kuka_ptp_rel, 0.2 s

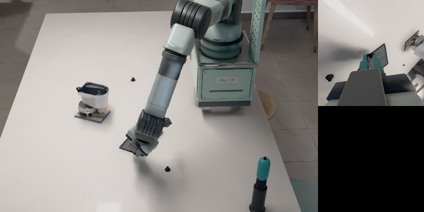R joints -66 68 -10 82 -20 53 29, 319 336 38, 21 -49 -85, 68 -55 49, 18. Camera 282 1589 1091, -3 -82 -57, -100 4 -1

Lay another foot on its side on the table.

PTP_REL {A1 -1.03, A2 -2.82, A3 -0.80, A4 5.39, A5 4.07, A6 -7.07, A7 8.96}
GRIP(14.3)
